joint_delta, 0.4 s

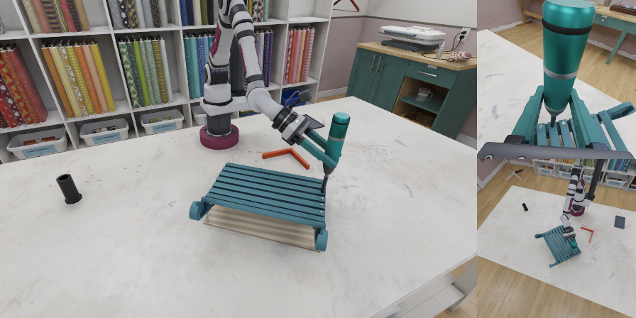R joints 3 31 113 106 45 24, 546 100 208, 73 51 -46, 57 -82 -1, 38. Camera 926 -336 564, -75 35 -56, 42 91 0

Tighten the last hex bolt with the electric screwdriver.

R499502500503498496462
